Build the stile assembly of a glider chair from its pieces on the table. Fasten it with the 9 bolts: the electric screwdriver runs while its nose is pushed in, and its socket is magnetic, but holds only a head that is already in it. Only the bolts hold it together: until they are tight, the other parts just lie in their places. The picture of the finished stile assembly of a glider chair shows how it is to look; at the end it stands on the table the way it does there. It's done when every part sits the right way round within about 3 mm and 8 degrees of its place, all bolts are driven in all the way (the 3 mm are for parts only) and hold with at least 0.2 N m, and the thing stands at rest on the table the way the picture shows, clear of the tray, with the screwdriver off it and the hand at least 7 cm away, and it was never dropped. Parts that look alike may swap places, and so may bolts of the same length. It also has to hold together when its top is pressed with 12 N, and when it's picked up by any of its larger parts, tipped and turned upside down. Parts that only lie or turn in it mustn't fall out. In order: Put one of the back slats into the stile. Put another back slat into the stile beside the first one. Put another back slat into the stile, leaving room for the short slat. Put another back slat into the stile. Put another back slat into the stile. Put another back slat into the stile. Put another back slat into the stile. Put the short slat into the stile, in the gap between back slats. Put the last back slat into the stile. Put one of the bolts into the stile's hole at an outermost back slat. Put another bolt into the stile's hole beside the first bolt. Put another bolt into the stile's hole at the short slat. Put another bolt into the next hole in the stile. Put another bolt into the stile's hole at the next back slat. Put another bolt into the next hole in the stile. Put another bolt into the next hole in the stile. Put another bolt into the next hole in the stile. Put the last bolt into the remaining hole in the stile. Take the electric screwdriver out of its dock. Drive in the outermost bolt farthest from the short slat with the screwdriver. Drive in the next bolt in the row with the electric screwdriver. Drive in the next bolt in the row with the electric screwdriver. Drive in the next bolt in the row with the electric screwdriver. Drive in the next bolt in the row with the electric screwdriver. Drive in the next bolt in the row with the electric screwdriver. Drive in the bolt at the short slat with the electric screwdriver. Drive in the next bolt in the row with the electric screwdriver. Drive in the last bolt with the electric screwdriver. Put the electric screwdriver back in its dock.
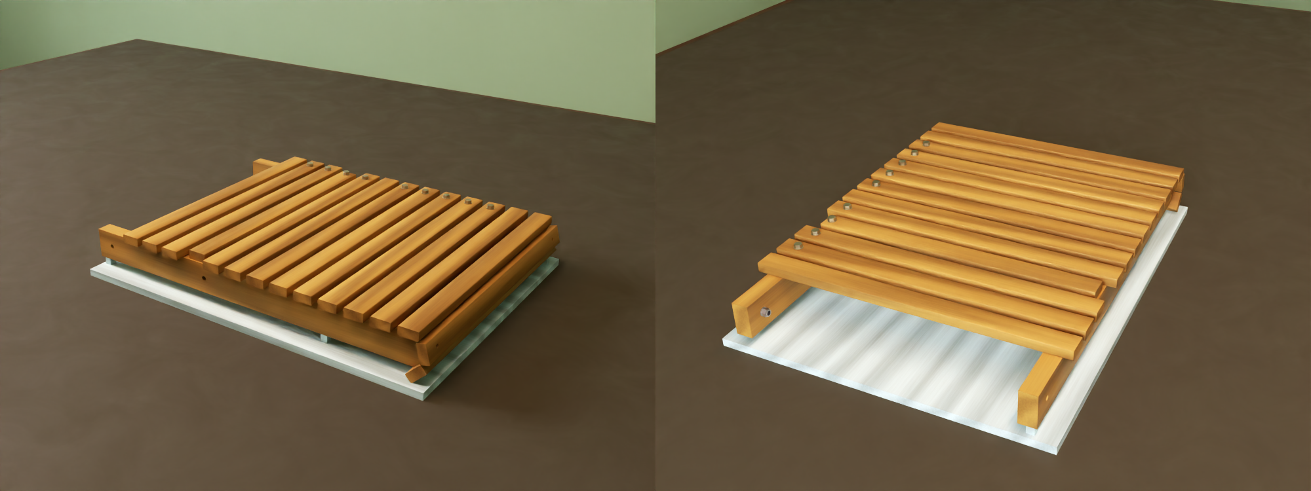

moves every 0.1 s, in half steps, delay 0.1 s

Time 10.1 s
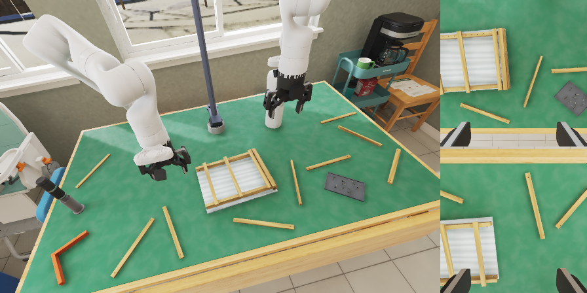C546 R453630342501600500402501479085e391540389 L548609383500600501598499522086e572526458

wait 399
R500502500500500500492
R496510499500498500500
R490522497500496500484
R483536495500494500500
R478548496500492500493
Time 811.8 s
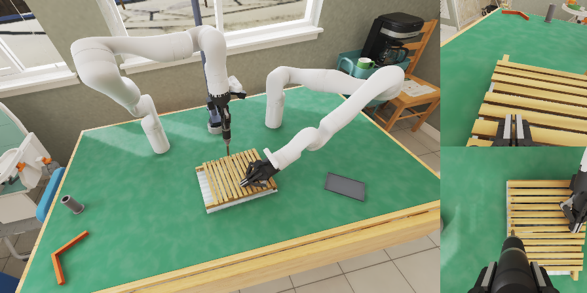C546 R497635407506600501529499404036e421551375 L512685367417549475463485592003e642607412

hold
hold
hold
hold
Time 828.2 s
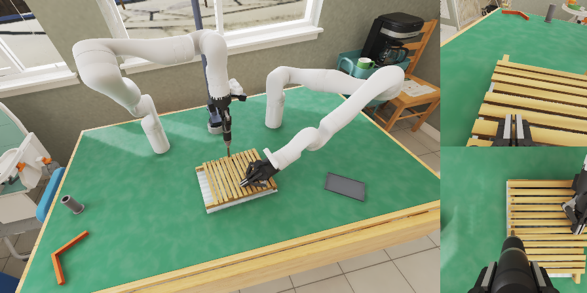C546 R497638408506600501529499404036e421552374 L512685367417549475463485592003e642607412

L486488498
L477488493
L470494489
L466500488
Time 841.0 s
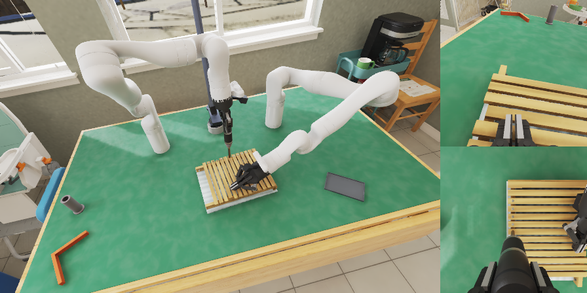C546 R498640408506600501529500404036e423553374 L502685364417549475463485592003e634607403

hold
hold
hold
hold
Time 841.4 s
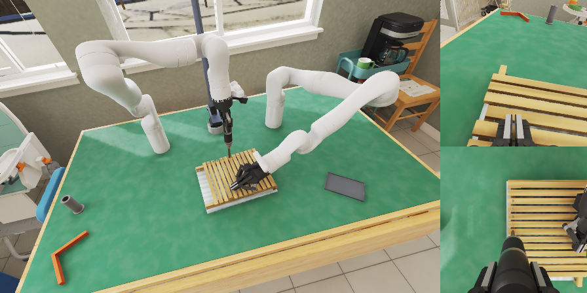C546 R498640408506600501529500404036e423553374 L502685364417549475463485592003e634607403

hold
hold
hold
hold
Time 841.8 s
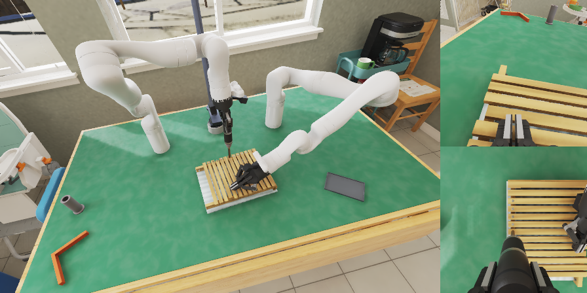C546 R498640408506600501529500404036e423553374 L502685364417549475463485592003e634607403

hold
hold
hold
hold
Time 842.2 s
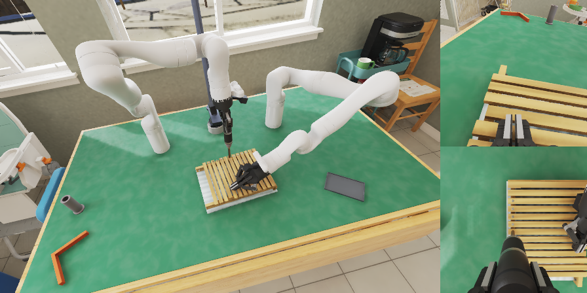C546 R498640408506600501529500404036e423553374 L502685364417549475463485592003e634607403

hold
hold
hold
hold
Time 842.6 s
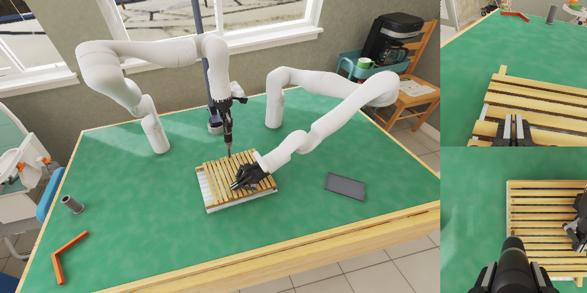C546 R498640408506600501529500404036e423553374 L502685364417549475463485592003e634607403

hold
hold
hold
hold
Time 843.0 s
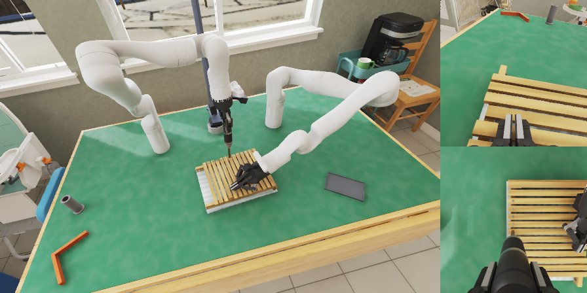C546 R498640408506600501529500404036e423553374 L502685364417549475463485592003e634607403

hold
hold
hold
hold
